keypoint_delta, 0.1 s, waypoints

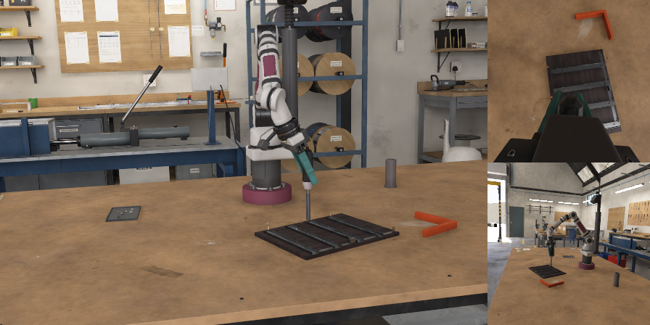R 172 298 1367, 41 91 13, 30 0 -95, 27. Camera 447, -1 18 98, 100 3 0

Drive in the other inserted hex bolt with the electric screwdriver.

R466494486512500463492500513
